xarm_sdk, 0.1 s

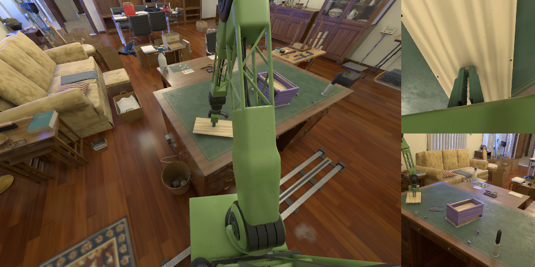R 676 33 21, 0 0 -100, -97 23 0, 7. Base. Head -5 50. Camera 17 188 737, 64 -6 -77, -9 -100 0
arm.set_servo_cartesian([676.2, 32.8, 20.9, 179.9, 0.2, -103.4])
arm.set_gripper_position(56)
base.move(0.0, 0.0, 0.0)
head.move(-5.0, 50.1)

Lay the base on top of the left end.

arm.set_servo_cartesian([677.4, 34.7, 52.9, 179.9, 0.2, -103.4])
arm.set_gripper_position(4)
